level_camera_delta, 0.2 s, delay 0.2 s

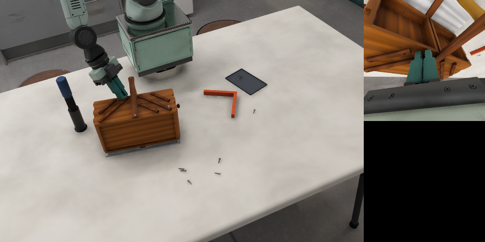R -262 748 894, 39 90 -20, 57 -7 82, 6. Camera 920, -5 70 71, 100 8 0

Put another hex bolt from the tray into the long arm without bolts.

R500500500500500500515
